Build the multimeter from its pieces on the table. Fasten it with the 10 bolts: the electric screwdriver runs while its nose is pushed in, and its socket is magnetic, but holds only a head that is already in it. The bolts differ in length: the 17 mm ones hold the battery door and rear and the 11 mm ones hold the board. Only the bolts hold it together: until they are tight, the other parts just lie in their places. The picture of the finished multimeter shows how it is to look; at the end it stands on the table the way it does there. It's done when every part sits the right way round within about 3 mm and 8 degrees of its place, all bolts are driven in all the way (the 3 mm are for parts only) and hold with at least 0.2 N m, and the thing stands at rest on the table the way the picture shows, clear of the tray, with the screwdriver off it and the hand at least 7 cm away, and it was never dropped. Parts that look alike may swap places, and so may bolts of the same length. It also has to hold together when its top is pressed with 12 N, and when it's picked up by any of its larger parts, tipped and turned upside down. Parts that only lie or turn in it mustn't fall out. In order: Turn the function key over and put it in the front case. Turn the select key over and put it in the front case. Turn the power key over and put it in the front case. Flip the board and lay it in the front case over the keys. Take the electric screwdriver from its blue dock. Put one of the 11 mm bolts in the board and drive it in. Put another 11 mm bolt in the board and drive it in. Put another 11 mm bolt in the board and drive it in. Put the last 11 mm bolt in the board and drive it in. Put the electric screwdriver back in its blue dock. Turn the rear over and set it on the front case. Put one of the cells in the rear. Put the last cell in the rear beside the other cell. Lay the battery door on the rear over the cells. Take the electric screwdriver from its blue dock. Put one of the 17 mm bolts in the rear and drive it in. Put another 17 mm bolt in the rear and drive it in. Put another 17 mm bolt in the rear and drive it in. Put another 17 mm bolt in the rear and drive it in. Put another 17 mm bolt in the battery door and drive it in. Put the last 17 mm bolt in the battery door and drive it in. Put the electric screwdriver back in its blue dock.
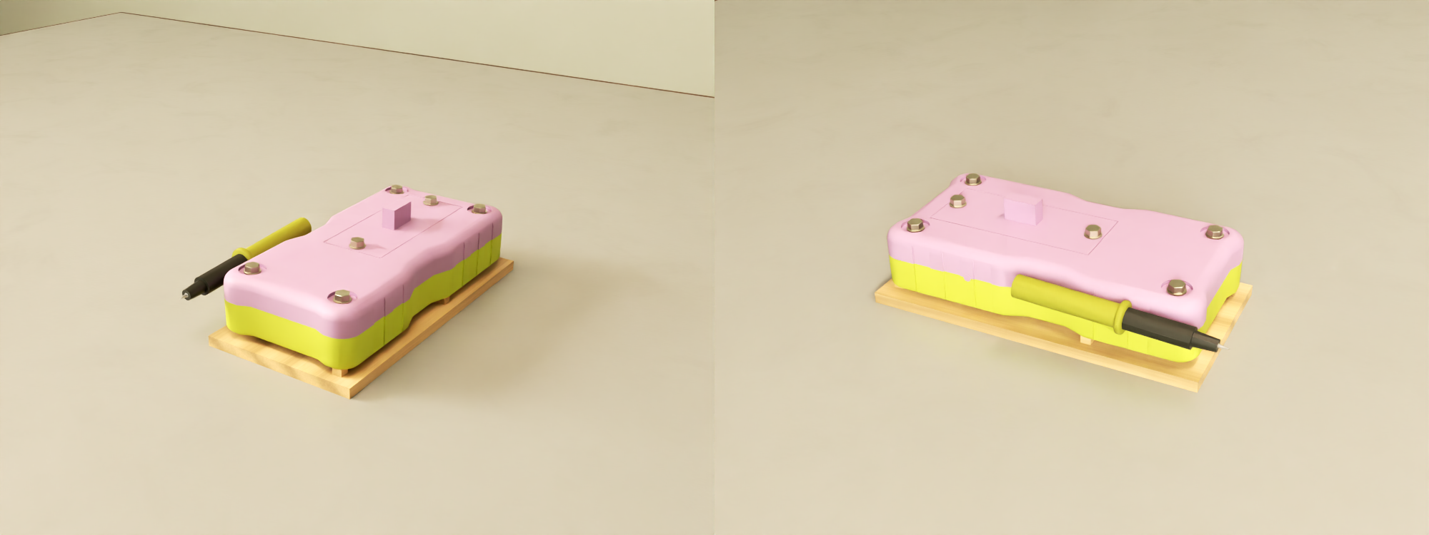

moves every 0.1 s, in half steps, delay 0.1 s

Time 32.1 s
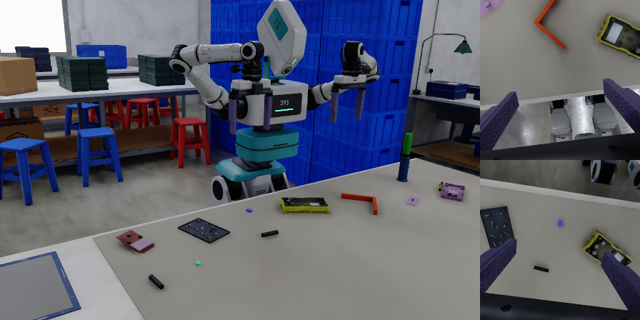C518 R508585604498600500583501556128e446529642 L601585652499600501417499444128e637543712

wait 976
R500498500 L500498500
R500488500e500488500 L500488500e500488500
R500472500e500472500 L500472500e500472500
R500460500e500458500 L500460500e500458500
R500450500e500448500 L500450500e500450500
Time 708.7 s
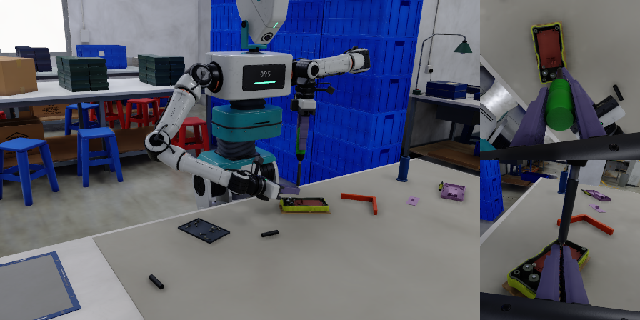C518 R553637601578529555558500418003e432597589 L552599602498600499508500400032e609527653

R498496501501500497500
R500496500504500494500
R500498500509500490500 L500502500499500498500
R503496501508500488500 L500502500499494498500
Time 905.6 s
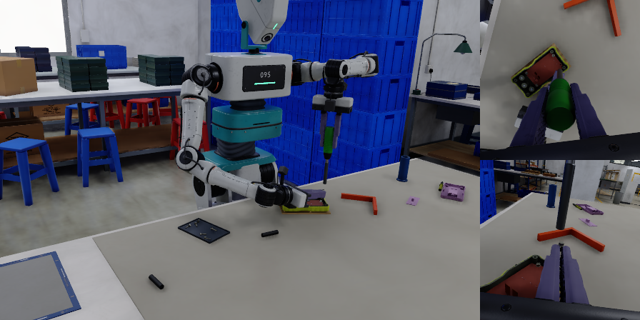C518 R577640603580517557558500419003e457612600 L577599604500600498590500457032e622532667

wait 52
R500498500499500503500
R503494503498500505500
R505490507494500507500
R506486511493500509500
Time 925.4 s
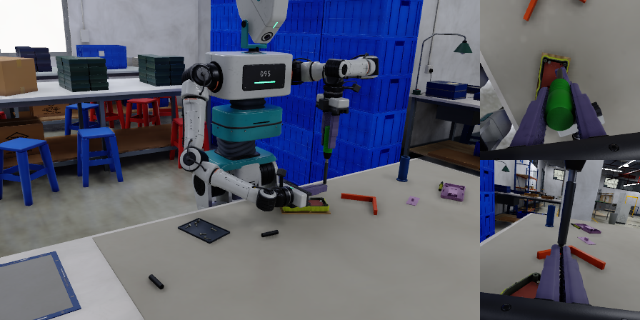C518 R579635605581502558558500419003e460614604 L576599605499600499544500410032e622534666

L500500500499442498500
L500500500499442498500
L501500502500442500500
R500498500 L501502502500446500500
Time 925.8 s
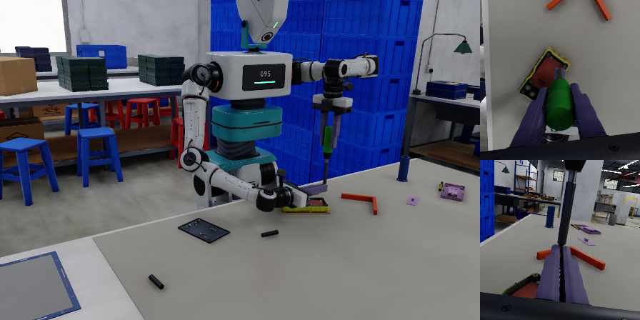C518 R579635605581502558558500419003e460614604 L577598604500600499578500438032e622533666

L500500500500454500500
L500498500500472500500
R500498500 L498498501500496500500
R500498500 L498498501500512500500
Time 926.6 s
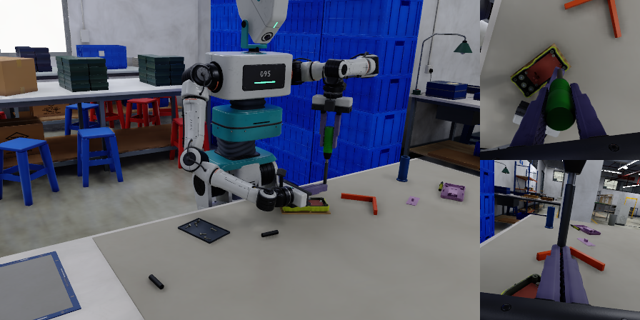C518 R579635605581502558558500419002e460614604 L577599604500600498591499458032e622533667

hold
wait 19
R500498500500500500514
R500498500500500500512
hold
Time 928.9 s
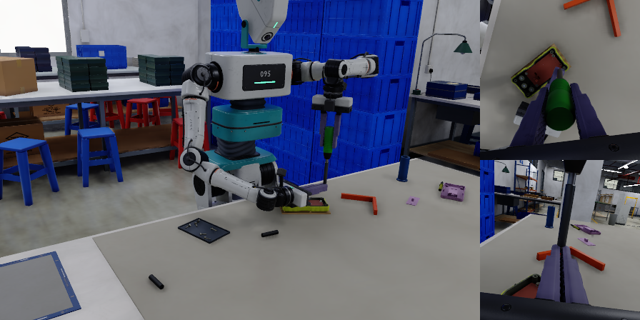C518 R579635605581502558558500419002e460614604 L577599604500600498591499458032e622533667

hold
hold
hold
hold
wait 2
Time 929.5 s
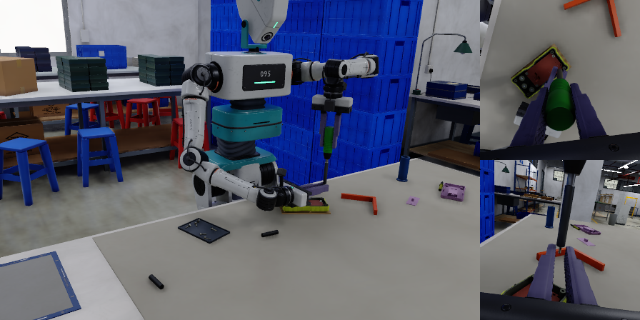C518 R579634605581502558558500419014e460614604 L577599604500600499591499457032e622533667

hold
hold
hold
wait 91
R497500497
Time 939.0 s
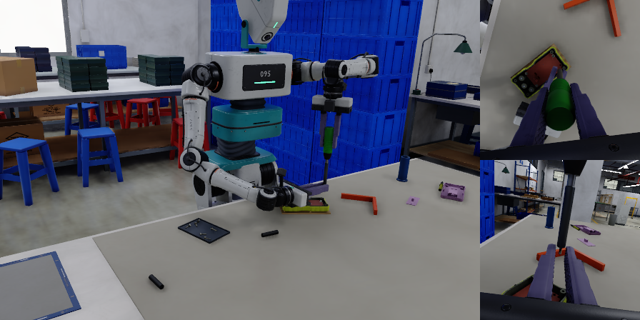C518 R579634605581502558558500419014e460614604 L577599604500600498591499458032e622533667

R489502493
R477502485
R466500476
R453496466 L500506500
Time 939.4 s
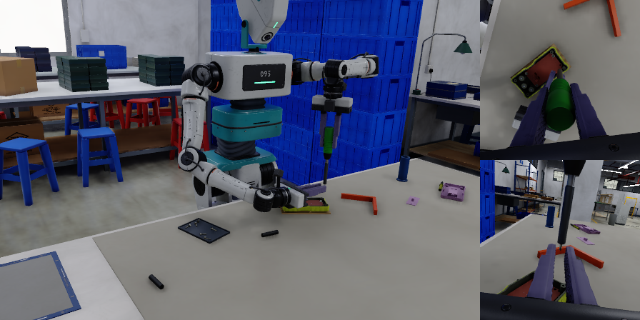C518 R575635603581502558558500419014e458613603 L577599604500600498591499457032e622533667

R439488457 L500518500
R436484455 L499530498e499508498
R446486465 L499538498
R464490477 L500542500
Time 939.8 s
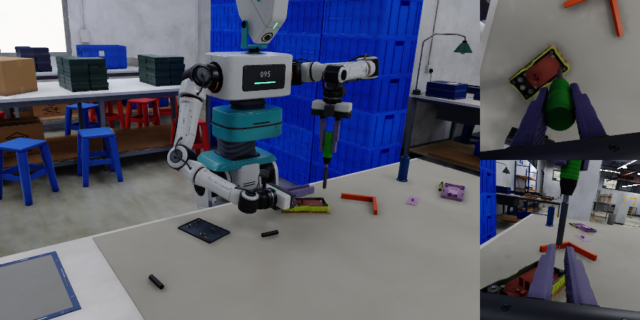C518 R562632594582502558558500418014e450611601 L577604604500600498591499458032e622534666

R483494489 L501544502
L502540499
L500532500
L499520498
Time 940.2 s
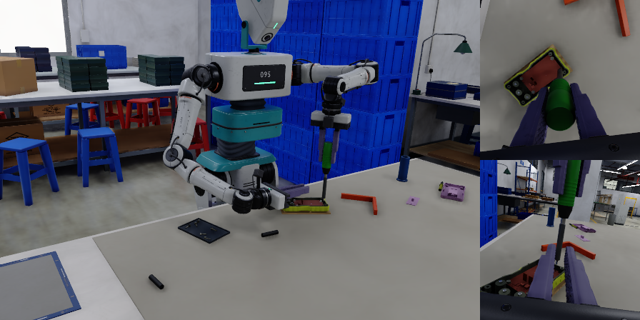C518 R559631592581502558558500419014e446611600 L577614604500600498591499458032e622539666

hold
hold
hold
hold
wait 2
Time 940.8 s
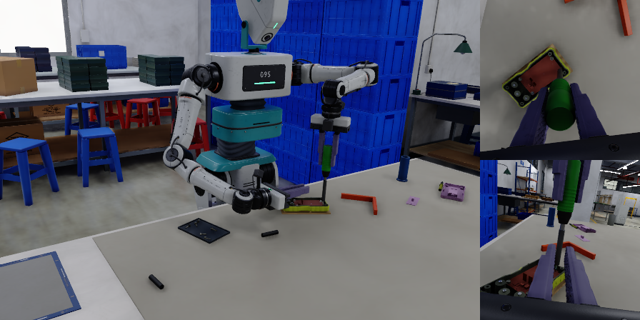C518 R559631592581502558558500419014e446611600 L577615604500600498591499458032e622540666

hold
hold
hold
hold
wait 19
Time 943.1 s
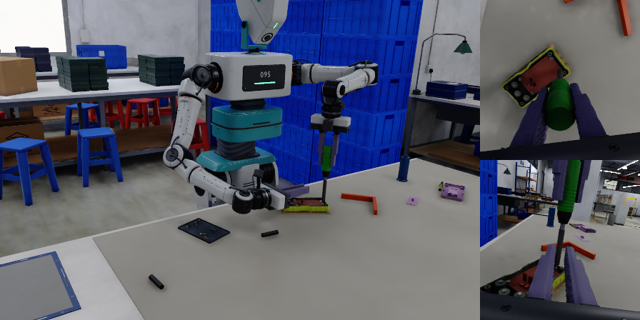C518 R559631592581502558558500419014e447611600 L577615604500600498591499458032e622540666

hold
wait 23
L500500500
L500502500
L500504500
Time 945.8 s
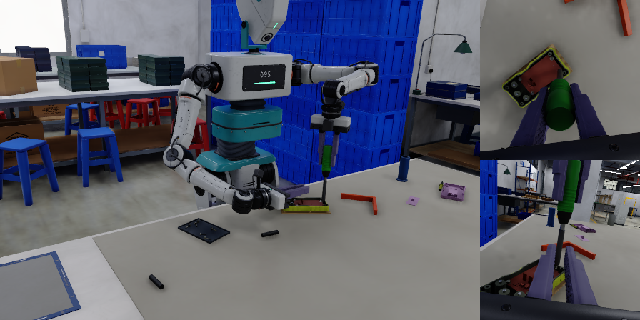C518 R559631592581502558558500419014e447611600 L577616604500600498591499458032e622540666

L500504500
L500504500
L500502500
L500502500
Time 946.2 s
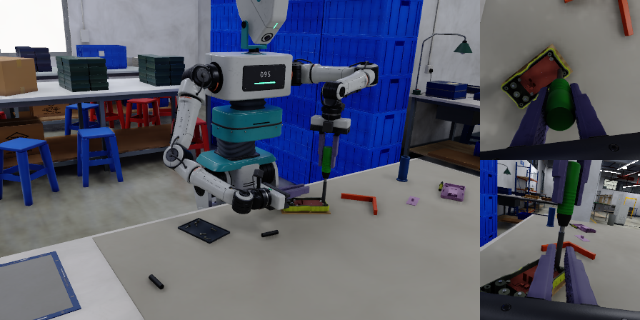C518 R559631592581502558558500419014e447611600 L577617604500600498591499458032e622541666

L500502500
L500502500
L500502500
hold
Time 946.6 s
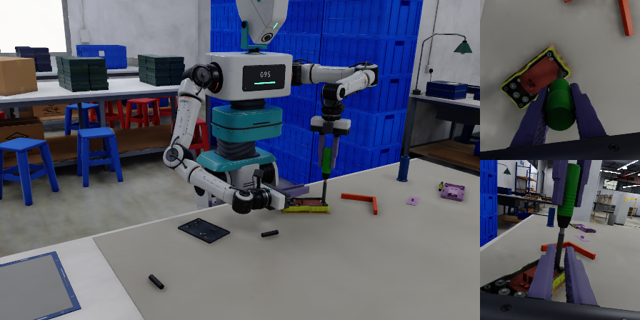C518 R559631592581502558558500419014e447611600 L577618604500600498591499458032e622542666

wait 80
R500500500500500500495
R503504507496500506500
R510512520490500514495
R516524537483500523500
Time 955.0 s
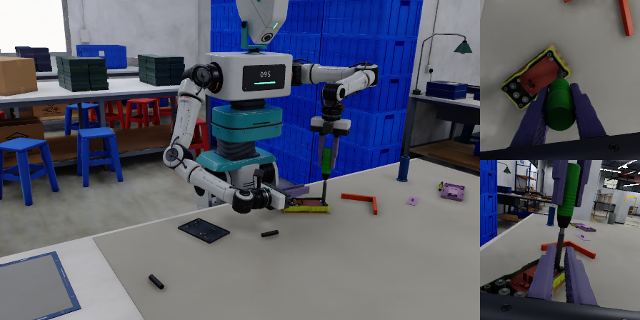C518 R559632593581504558558500419014e446610599 L577618604500600498591499458032e622542666

R521536550478500532496
R520540554475500537500
R520538554473500538500
R519534551473498538500e520480467
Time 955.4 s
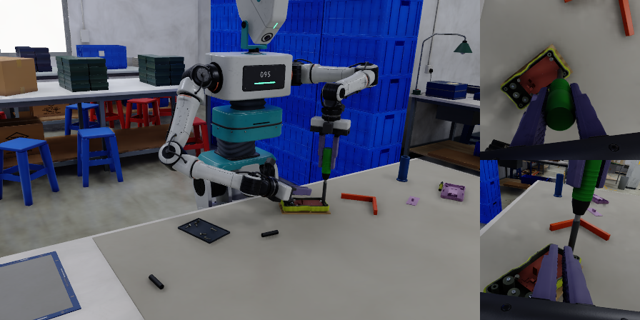C518 R564639603577531556558501419007e443607596 L577618604500600498591499458032e622542666

R519528546473500538500
R518518532478502532500
R514510514483502523500
R508514504490500514503
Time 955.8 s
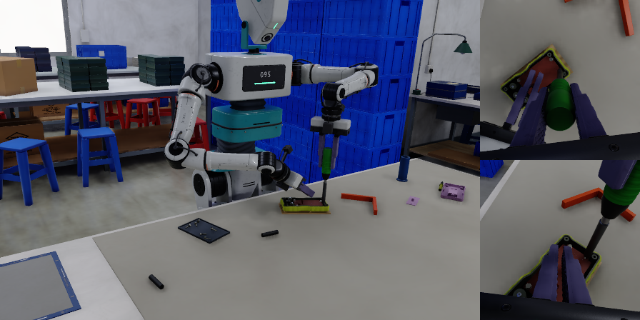C518 R569645613565560547558501419007e449603589 L577618604500600498591499458032e622542666

R504524499498500505503
R500526500500500500503
R498520501500500500503
R500514500500500500503
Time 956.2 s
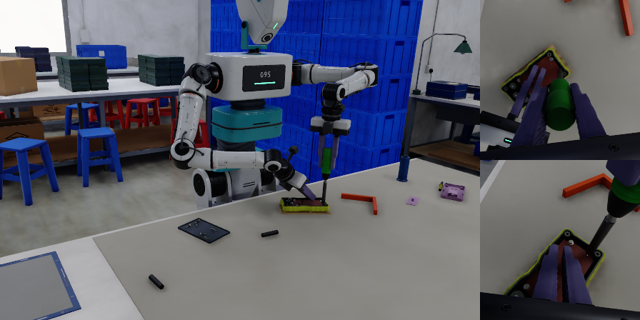C518 R570649613561566544558501419007e453603589 L577618604500600498591499457032e622542666

R500510500500500500497
hold
R497508499
R497508499500500500504
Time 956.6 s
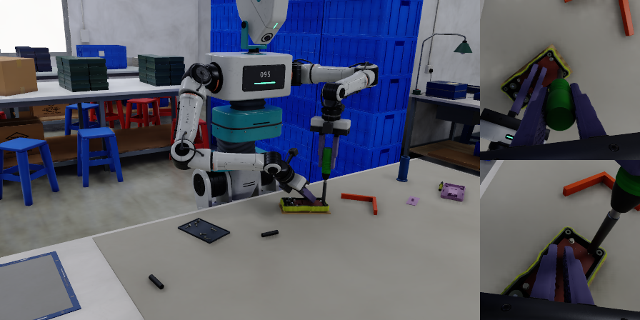C518 R570651613561566544558501419010e453604589 L577618604500600498591499458032e622542666

hold
R496508501499500503500
hold
hold
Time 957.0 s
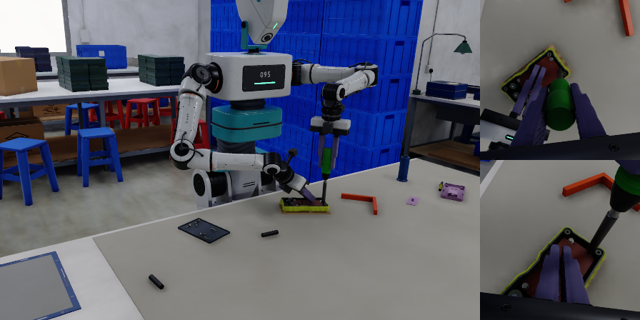C518 R570651613562565544558500419004e453604589 L577618604500600498591499458032e622542666

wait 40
L500502500
L500506500
L500508500
L500508500
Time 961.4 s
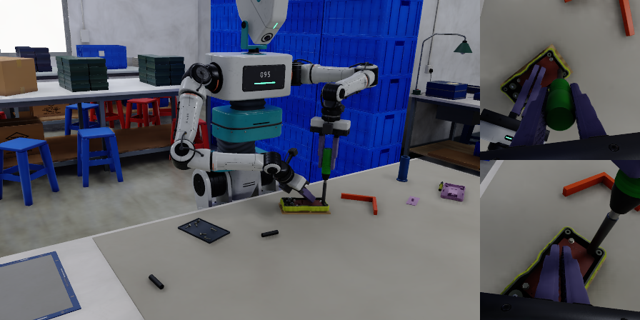C518 R570651613562565544558500419004e453604589 L577619604500600498591499458032e622542666

L500508500
L500510500
hold
L500510500
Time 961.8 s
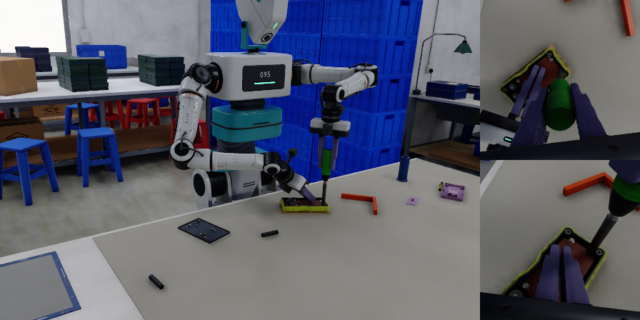C518 R570651613562565544558500419004e453604589 L577619604500600498591499458032e622543665

hold
L500510500
hold
hold
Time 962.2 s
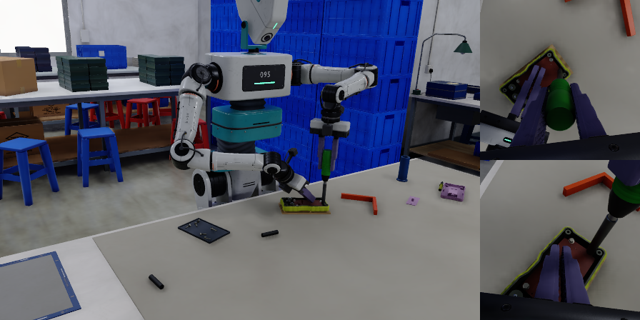C518 R570651614562565544558500419004e453604589 L577620604501600499591499458032e622543665

hold
hold
Le504526505
Re502502499 L500510500
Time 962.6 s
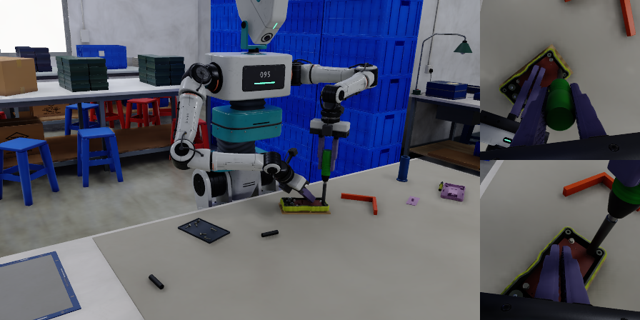C518 R570651614562565544558500419004e453604589 L577620604501600498591499458032e622543665

hold
hold
L500510500
L500512500
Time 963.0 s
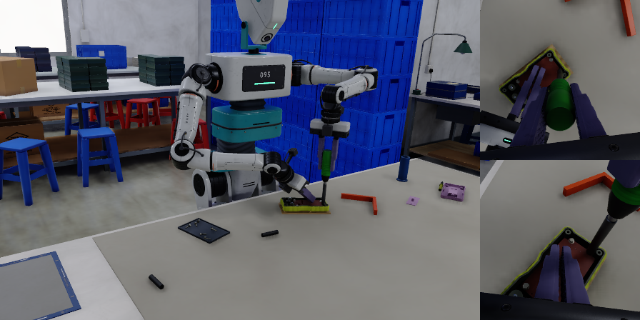C518 R570651614561565544558500419004e453604589 L577620604501600498591499458032e622545665

hold
hold
hold
hold
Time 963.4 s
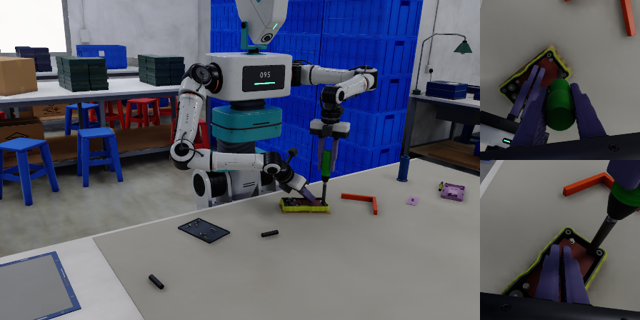C518 R570651614562565544558500419004e453604589 L577620604501600499591499458032e622545665

L500510500
hold
hold
L500510500
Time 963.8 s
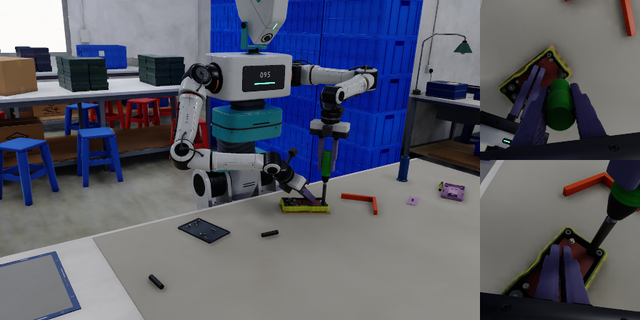C518 R570651614562565544558500419004e453604589 L577620604501600499591499458032e622545665

hold
L500510500
hold
L500510500
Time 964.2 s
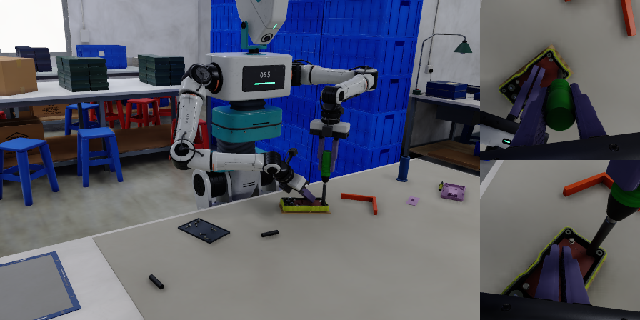C518 R570651614562565544558500419004e453604589 L577621604501600499591499458032e622545665

hold
L500512500
hold
L500510500
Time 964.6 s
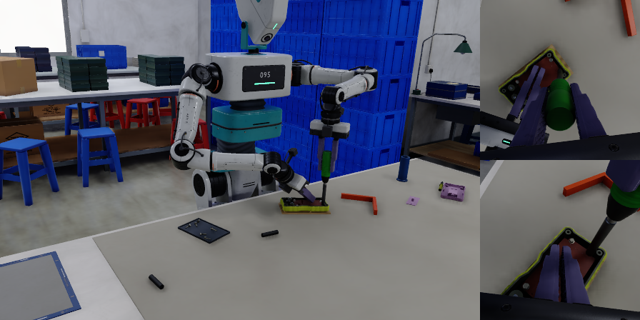C518 R570651614562565544558500419004e453604589 L577621604501600499591499458032e622545665

hold
hold
L500510500
L500512500
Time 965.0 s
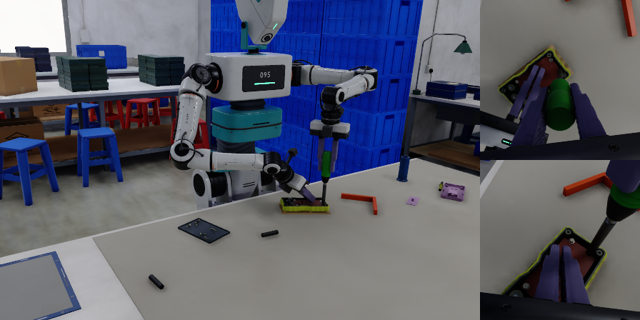C518 R570651614562565544558500419004e453604589 L577621604500600499591499459032e622546665

hold
L500510500
hold
hold
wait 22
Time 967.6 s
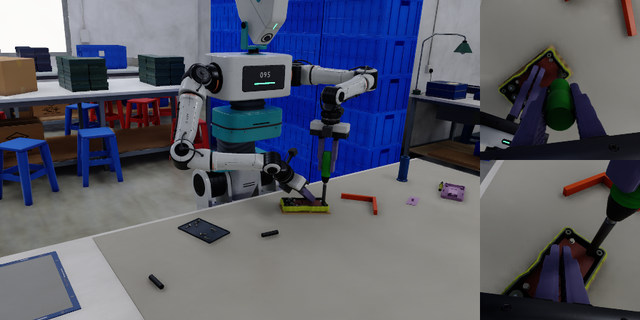C518 R570651614562565544558500419004e453604589 L577621604500600499591499458032e622546665

hold
hold
hold
hold
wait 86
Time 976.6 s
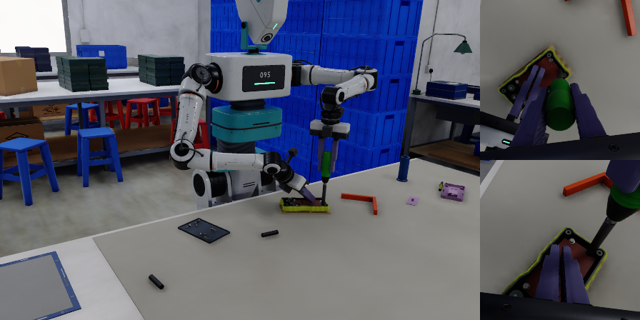C518 R570651614562565544558500419004e453604589 L577621604500600498591499458032e622546665

hold
L500506500
L500502500
L500496500
L500490500
L500484500
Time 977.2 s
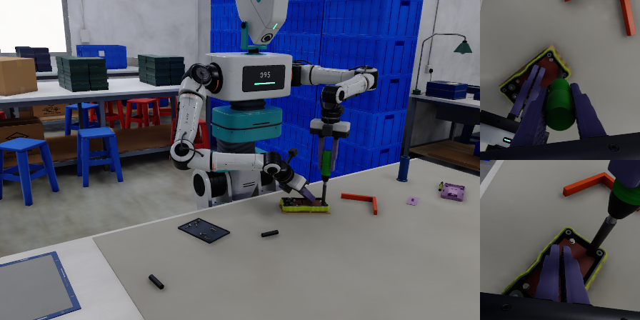C518 R570651614562565544558500419004e453604589 L577620604500600498591499458032e622545665

R497508499 L500476500
L500478500
L500486500
L500492500
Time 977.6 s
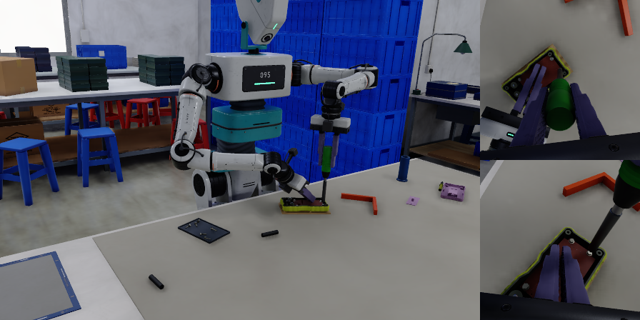C518 R570651613562565544558500419004e453604589 L577616604500600498591499458032e622543666

hold
hold
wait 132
L501496504
L500492517
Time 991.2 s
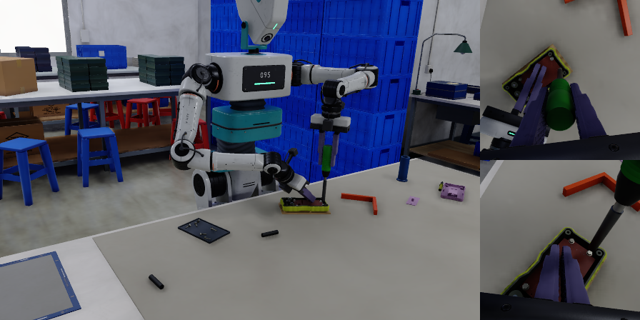C518 R570651613562565544558500419004e453604589 L577615604500600498591499458032e622543666

L497490531
L490488547
L479490553
L467492549
